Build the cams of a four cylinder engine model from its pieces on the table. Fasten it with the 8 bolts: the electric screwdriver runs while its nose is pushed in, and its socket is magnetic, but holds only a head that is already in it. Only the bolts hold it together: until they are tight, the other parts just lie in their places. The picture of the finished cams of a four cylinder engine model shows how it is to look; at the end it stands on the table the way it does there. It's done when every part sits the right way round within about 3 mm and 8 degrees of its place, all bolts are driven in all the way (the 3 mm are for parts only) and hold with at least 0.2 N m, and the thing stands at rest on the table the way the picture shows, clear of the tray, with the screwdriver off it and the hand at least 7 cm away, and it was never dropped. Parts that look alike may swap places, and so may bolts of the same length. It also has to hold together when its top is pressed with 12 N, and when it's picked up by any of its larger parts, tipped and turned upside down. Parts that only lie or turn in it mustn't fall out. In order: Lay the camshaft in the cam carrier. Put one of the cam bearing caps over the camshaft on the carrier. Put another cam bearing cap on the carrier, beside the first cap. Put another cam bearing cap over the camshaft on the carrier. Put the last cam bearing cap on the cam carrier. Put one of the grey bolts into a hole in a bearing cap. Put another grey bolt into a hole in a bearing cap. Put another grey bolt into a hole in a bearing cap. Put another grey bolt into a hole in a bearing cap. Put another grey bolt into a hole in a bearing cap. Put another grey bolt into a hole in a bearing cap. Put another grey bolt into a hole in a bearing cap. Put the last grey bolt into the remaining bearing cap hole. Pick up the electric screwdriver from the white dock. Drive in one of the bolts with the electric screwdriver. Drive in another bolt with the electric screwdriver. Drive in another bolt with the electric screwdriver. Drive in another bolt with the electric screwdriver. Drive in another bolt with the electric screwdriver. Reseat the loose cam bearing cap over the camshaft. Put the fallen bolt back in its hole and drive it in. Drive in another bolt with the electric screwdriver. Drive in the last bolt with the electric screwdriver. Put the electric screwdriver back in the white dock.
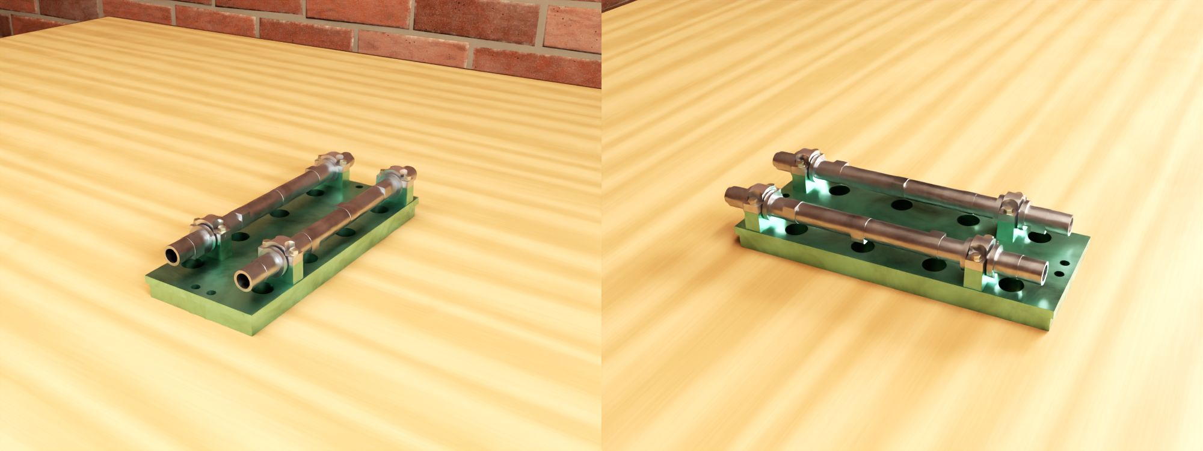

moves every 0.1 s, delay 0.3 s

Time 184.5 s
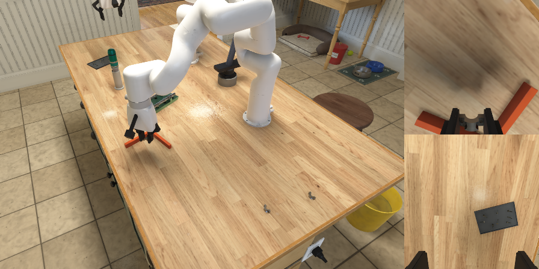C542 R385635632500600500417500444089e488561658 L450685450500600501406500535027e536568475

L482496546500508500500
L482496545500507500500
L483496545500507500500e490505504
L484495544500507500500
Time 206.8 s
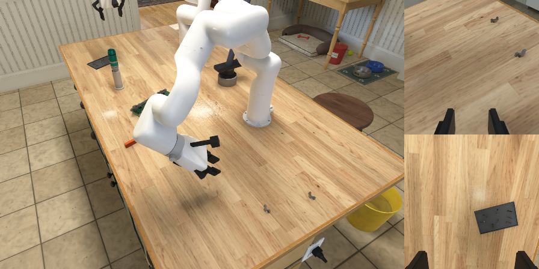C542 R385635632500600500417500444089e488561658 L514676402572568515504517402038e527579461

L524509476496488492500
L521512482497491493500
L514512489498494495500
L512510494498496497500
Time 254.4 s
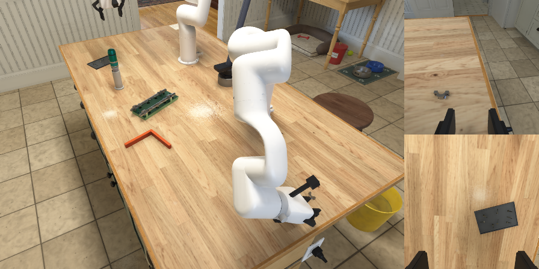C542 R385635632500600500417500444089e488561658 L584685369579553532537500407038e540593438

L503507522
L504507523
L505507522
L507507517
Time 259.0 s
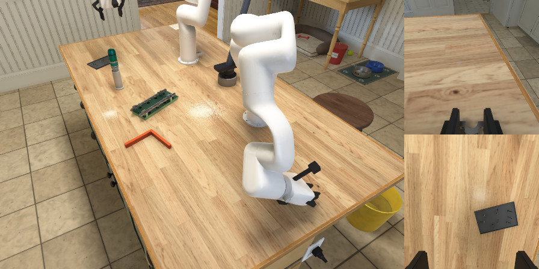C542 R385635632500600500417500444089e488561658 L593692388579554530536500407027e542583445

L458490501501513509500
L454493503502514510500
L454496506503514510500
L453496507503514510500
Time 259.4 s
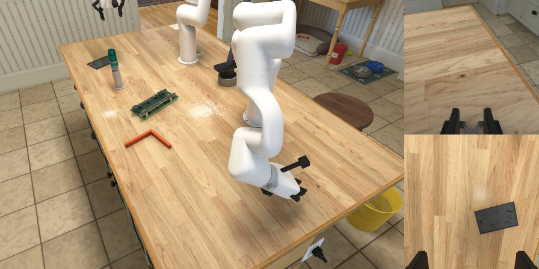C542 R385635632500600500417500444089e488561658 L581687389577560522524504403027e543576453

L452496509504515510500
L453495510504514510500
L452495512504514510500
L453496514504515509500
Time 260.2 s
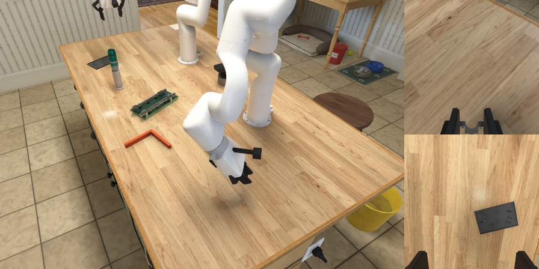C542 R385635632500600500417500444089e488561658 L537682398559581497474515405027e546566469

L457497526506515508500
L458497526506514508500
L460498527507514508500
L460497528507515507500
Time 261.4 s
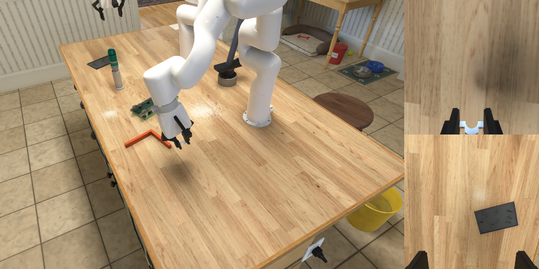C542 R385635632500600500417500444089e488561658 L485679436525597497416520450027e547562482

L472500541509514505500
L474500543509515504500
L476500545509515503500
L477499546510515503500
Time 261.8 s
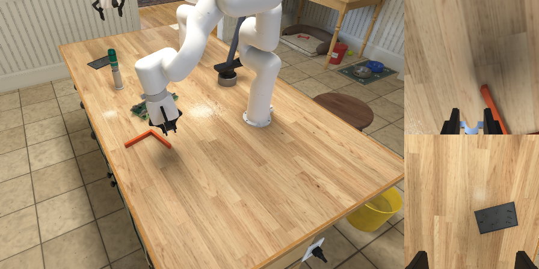C542 R385635632500600500417500444089e488561658 L472678453518598505406519473027e545562484

L480500547510515503500
L483500546510515503500e491504497
L484500546510515502500
L486501546510515501500
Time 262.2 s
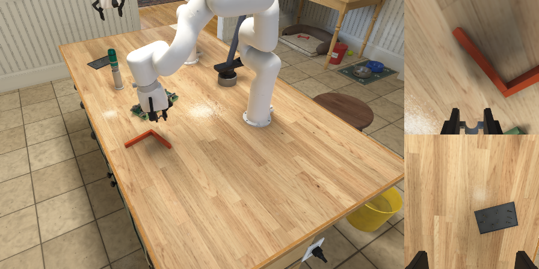C542 R385635632500600500417500444089e488561658 L462678473516597515401517498027e541563485

L487501547510515502500
L489501547510514501500
L492502549511515500500
L493502549511515500500
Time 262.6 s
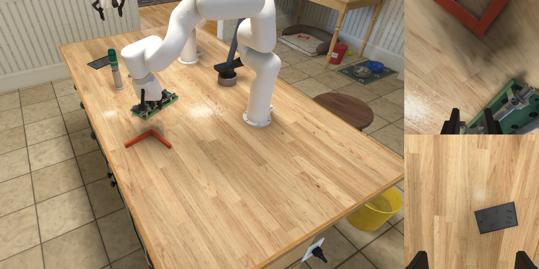C542 R385635632500600500417500444089e488561658 L456678491518595524403513520027e536565484

L495503547510514500500
L497504545509513500500
L498506538508512500500
L499510531507509500500
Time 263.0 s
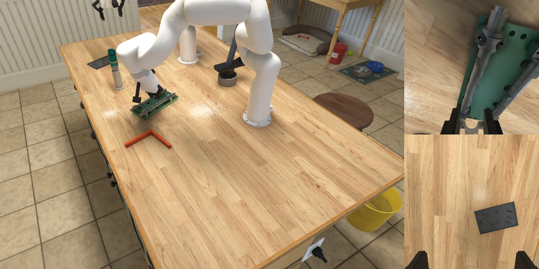C542 R385635632500600500417500444089e488561658 L452679515525590535411507546027e529569483

L499511522505506500500
L499511514503504500500
L499510506502502500500
L500508502
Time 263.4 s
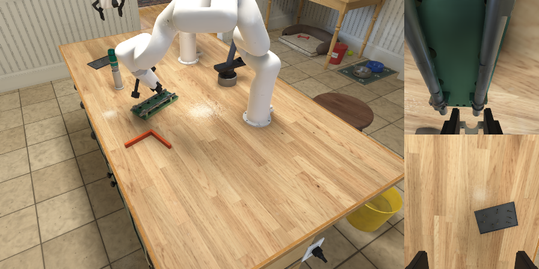C542 R385635632500600500417500444089e488561658 L451682531532586541420501560027e522574483

L499504500
hold
hold
hold
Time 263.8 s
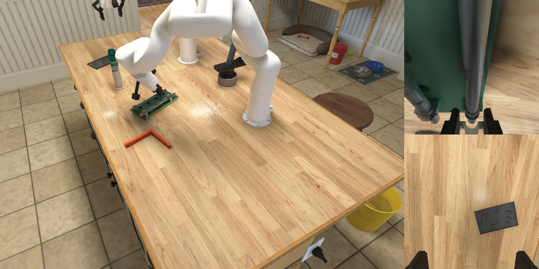C542 R385635632500600500417500444089e488561658 L451686534533585542422500562027e518577483

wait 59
L500501500
L500502500
L500503501500500499500
L500503501
L500503500
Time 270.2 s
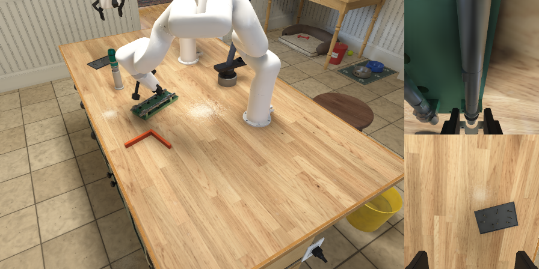C542 R385635632500600500417500444089e488561658 L451686534533585542422500562027e518577483

L500503500
L500503500
L500503500
L500504500e498503496
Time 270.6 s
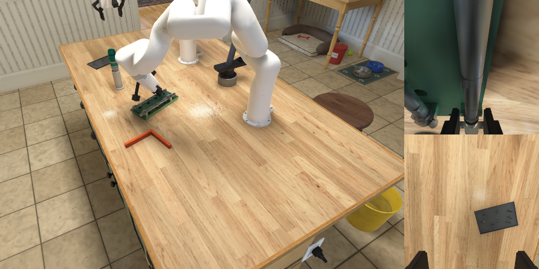C542 R385635632500600500417500444089e488561658 L451688534534585542422501562027e517578483

L500504500
L501503500
L500502500
hold
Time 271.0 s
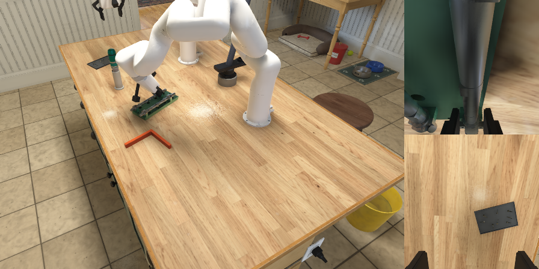C542 R385635632500600500417500444089e488561658 L451689534534584542422501562027e516579482

L500500500
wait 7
L500500500500500500514
L500500500500500500507
hold
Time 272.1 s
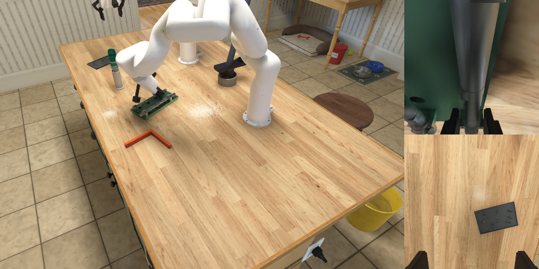C542 R385635632500600500417500444089e488561658 L451690534534584542422501562027e516579482

hold
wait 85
R500500500500500500497
R499502500 L499498499
R497505500501500499490 L499496499
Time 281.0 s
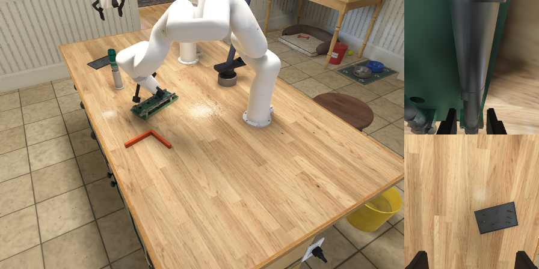C542 R385635632500600500417500444089e488561658 L451690534534584542422501562034e516579482

R494510501502500497500 L498492497
R491513501502500496485 L499490495500499500500
R489518501502500495500 L500487488499497501500
R487521500502499495479 L502485481498496501500
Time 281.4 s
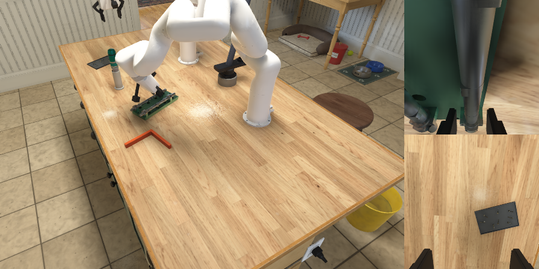C542 R384637632502600501418502443078e487560657 L451689533534585542422501562034e516579482

R487523500501500494500 L503484473497493501500
R486524501499500493479 L506483466496491502500
R485525500497500493500 L508484460496490502500
R485525501495501493480 L509483456496488502500
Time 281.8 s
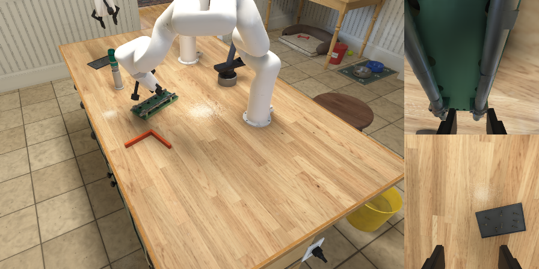C542 R379645633510599504418510443056e478559646 L451682527530586541418501558034e521575481

R486523501493501493500 L511484455495488502500
R486523500490501493484 L512483455495488502500
R486523499488501493500 L514484455495488501500
R486522500486501493492 L515484456495488501500
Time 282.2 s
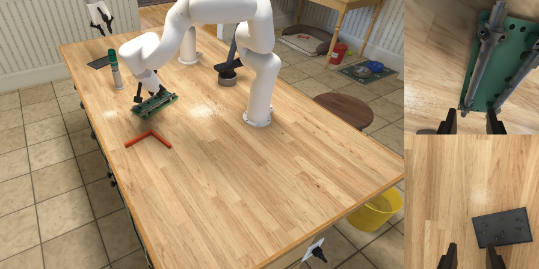C542 R373656633521598498419517443028e464562629 L455675509520589540410501543034e533567482

R487522499484501493500 L515483457495488501500
R488519500484502494500 L517485458495488501500
R489518499483503494500 L518484458494488501500
R489518498483503494500 L519483457494488500500
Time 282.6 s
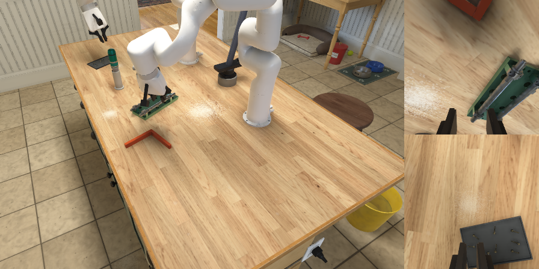C542 R367666632532593480421515441012e447571622 L460668489510593536403501525034e545562487

R490516499483502494500 L521484459495488500500
R491515498483502494500 L522484458495488500500
R493517499486502495500 L523483459494488500500
R496517497488502496500 L523483459494487499500
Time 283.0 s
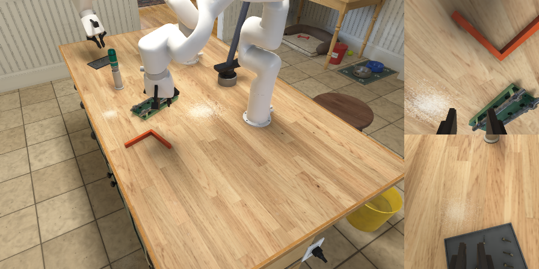C542 R362674632539582458420507441012e432582626 L468661471503596529400501507034e555559492

R498515495491501497500 L523483461495487499500
R499514498495501498500e492513503 L525483461495488499500
R500510496 L527482461494488499500
R501507498499501500500 L527483462494488498500
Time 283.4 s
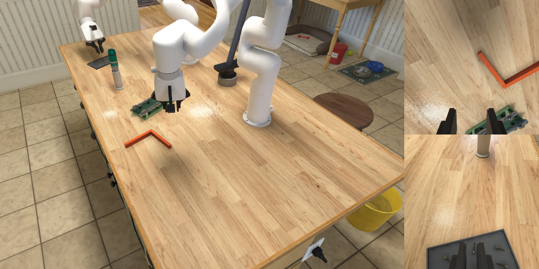C542 R359681631543569442419501442012e422593634 L478653452498598521401501488034e562558497

L528483462494487498500
L529483463495487497500
L529484466495487497500
L529483466494488497500
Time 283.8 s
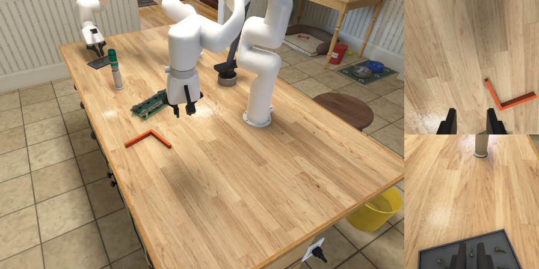C542 R359685630543566439418500442012e420596635 L489646435496599512405500469034e566558500

L525485472495490498500
L519489479497492498500
L514492485498494498500
L509495491498496499500
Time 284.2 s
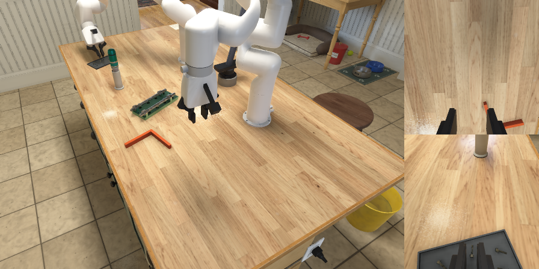C542 R359685629543566439418500442012e420596635 L502638420498600503412500452034e567559502

L504498495
hold
hold
hold
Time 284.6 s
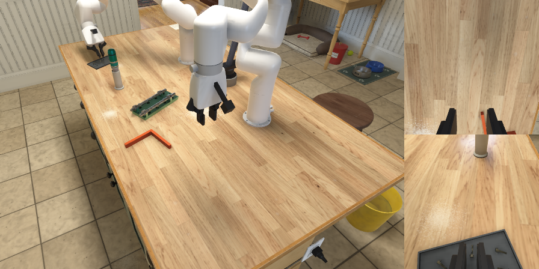C542 R359685629543566439418500442012e420596635 L507635414499600500417500445034e567559502

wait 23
R500502500
R501503499500501500500
R502506497500502500500
R502508496500503500500
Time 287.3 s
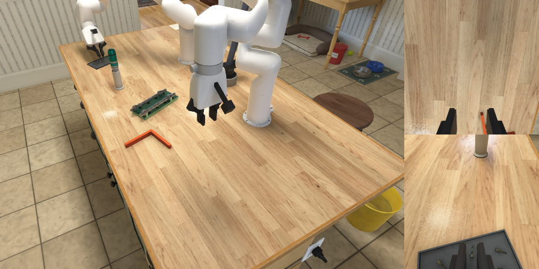C542 R359685629543566439418500442012e420596635 L507635414500600500417500445034e567559502

R503510496500503500500
R503511496500503500500
R501510497
R501510498500501500500
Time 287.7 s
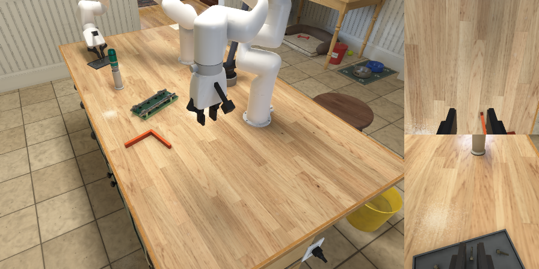C542 R360688628541566438416500445012e420596634 L507635414500600500417500445034e567559502

R501509499
R500507500
R500503500
R500502500
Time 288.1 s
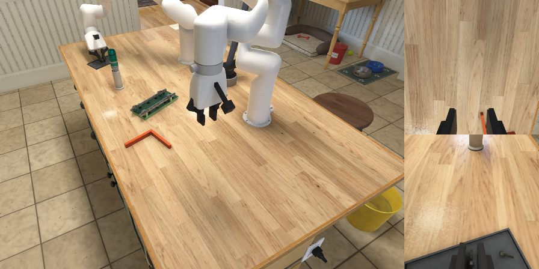C542 R361692627540566437415500447012e420597634 L507635414500600500417500445034e567559502

hold
R500502500500501500494
R500502500500501500494
R500502500500500500494
R501502500500500500493
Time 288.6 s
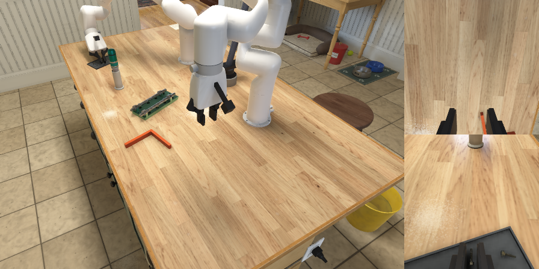C542 R361694627540566436415500447012e420597634 L507635414500600500417500445034e567559502

R501500500
R501502500
hold
hold
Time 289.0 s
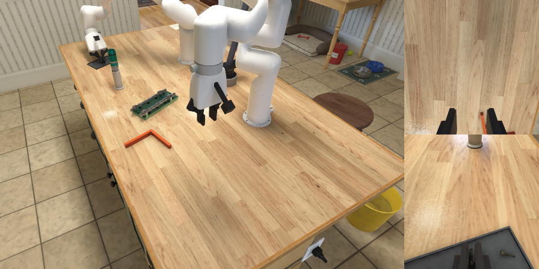C542 R361694627539566436415500448006e420597634 L507635414500600500417500445034e567559502

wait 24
R501500500
R501498499
R503495498501499500500
R506491496502498501500
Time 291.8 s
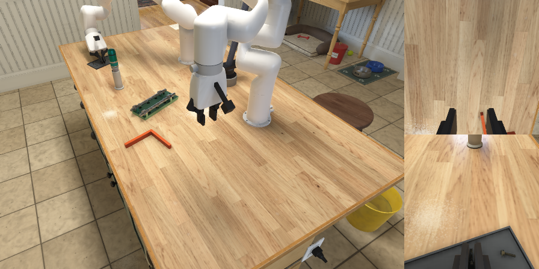C542 R361694627539566436415500448006e420597634 L507635414500600500417500445034e567559502

R513489493504498501500
R522489490506497500500e518477482
R530488485508495501500
R537489481510494502500
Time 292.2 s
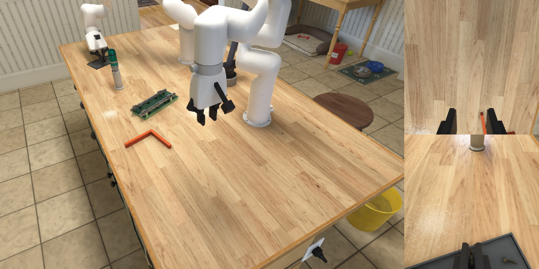C542 R363691626539568438415500447006e421594633 L507635414500600500417500445034e567559502

R541491480512493502500
R545491477513492502500
R546491477514492503500
R544492478514491504500
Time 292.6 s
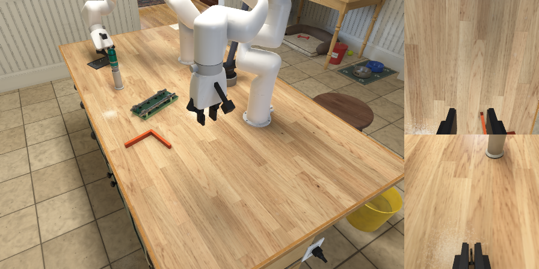C542 R374687620542574447418505442006e432582624 L507635414500600500417500445034e567559502

R543492478514491505500
R544491477514491507500
R542492478514491508500
R541493475514491509500
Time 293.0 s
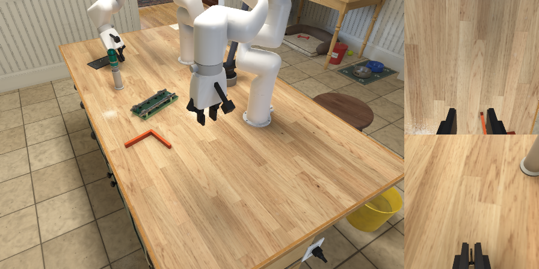C542 R396683609543585471426515434006e452568622 L507635414500600500417500445034e567559502

R538494475513491510500
R536494475512491511500
R535494473511491512500
R532495472510491513500
